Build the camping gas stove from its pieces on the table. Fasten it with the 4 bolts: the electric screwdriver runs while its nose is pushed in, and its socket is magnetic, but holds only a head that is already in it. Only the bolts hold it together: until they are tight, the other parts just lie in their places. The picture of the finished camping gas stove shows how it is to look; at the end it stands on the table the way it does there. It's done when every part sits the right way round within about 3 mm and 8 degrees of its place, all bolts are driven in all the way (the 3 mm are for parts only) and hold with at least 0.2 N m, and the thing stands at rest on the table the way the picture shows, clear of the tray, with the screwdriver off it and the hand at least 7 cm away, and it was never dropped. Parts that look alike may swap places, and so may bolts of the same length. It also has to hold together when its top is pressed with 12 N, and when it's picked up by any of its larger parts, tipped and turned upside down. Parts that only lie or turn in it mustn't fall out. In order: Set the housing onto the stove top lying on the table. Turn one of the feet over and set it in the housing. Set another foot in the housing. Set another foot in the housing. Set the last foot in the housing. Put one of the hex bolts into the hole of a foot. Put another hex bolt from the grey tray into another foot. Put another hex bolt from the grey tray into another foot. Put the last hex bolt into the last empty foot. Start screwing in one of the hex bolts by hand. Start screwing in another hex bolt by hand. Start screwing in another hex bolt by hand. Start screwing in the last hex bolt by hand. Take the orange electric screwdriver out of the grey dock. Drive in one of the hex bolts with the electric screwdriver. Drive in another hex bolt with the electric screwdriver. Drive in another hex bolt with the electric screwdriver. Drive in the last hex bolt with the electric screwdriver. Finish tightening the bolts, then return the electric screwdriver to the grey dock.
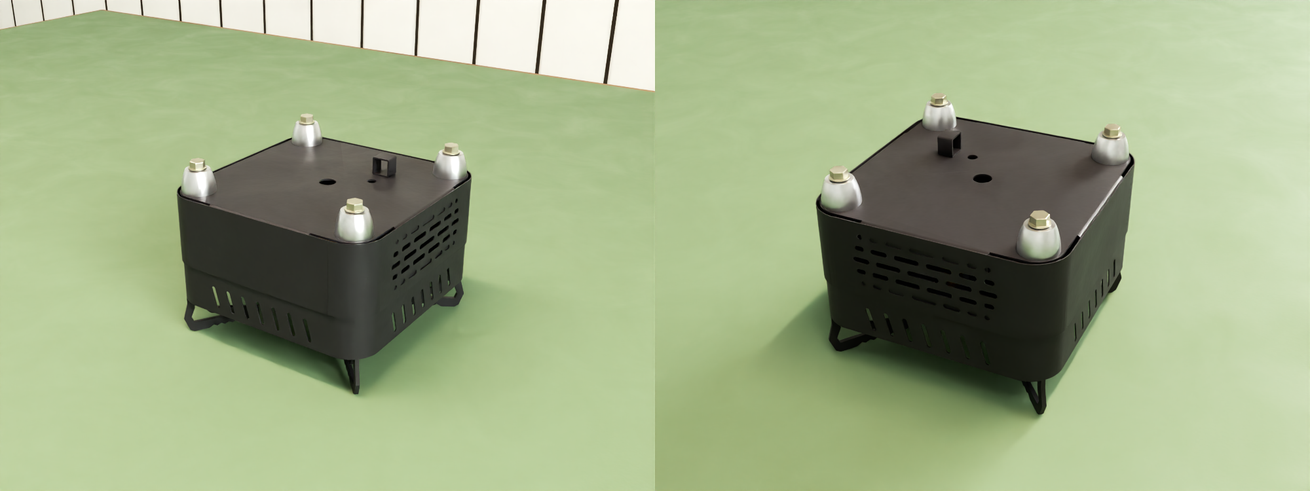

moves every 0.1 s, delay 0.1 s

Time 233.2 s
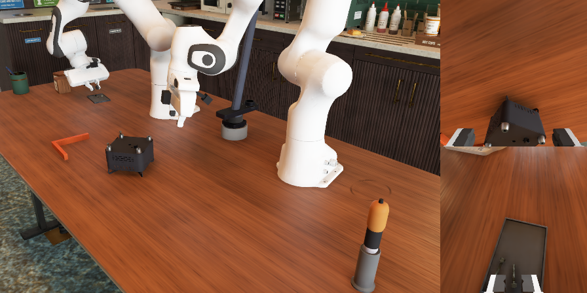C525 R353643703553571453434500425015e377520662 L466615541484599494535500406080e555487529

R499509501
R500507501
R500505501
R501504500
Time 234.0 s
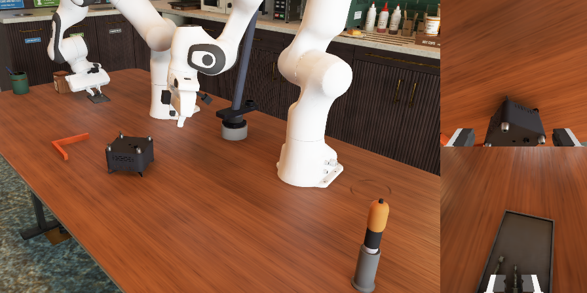C525 R353647703553571453434500425015e375523662 L466615541484599494535500406080e555487529

R500501500
hold
hold
hold
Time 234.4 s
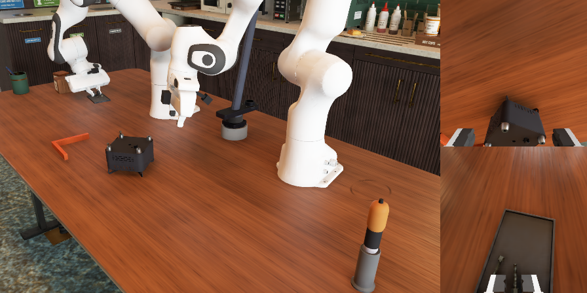C525 R353648703553571453434500425015e375523662 L466615541484599494535500406080e555487529

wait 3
R500500500500500500495
hold
R500500500500500500495
R500500500500500500504
R500500500500500500504
hold
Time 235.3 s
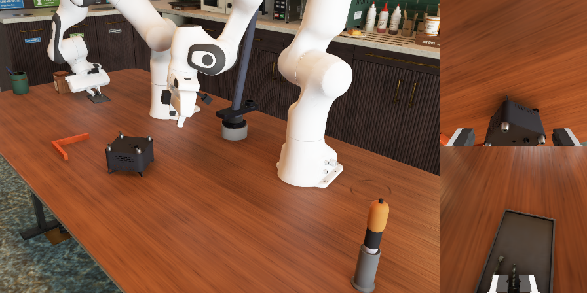C525 R353648703553571453434500425010e375523662 L466615541484599494535500406080e555487529

R500500500500500500504
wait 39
R500497499 L501499500
R500491497 L504495501
R498483491 L508490503
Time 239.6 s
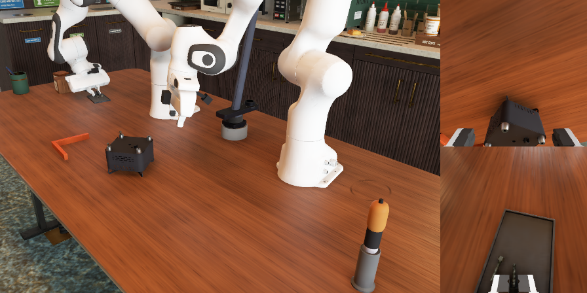C525 R353647703553571453434500425008e376522662 L466615541484599494535500406080e557487530

R495475481499499501500 L512485505
R492471470497496502500 L513484506
R490474462495493504500 L512485505
R490480458493490506500 L510488503
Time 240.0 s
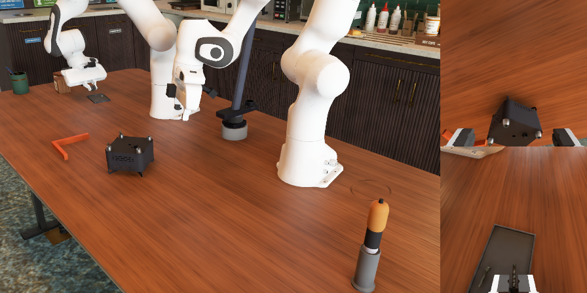C525 R351638695553571453436497423008e381515658 L470610543483598494535501406080e567487532

R490483458492489508500 L507491502
R490485458491488509500 L504494502
R490487459491487509500 L502497501
R491489459491487509500
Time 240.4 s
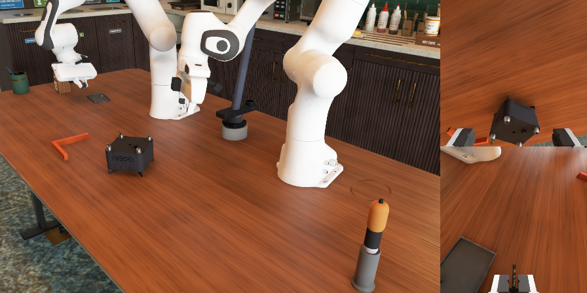C525 R347630677552572454450481415008e388507654 L474605544484598494535500406080e575488533

R492489459491488509500
R492490459491488509500
R490491458491488509500
R489492457491487509500
